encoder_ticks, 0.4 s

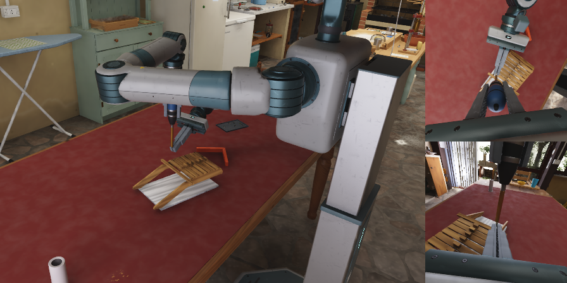R joints 54 32 -81 94 -61 36 -70, 547 66 893, -8 90 -42, 100 9 0, 2. L joints 85 27 -81 110 88 -97 21, 546 82 1045, 0 0 -100, -88 -48 0, 36. Torso joints 776. Camera -262 1065 1594, 48 -75 -46, -82 -56 6
2665,2417,1125,3114,1349,2456,1254,2,3019,2360,1122,3302,3053,939,2288,36,776

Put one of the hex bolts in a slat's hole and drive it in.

2675,2419,1116,3119,1356,2450,1256,0,3031,2363,1113,3300,3063,946,2797,0,772
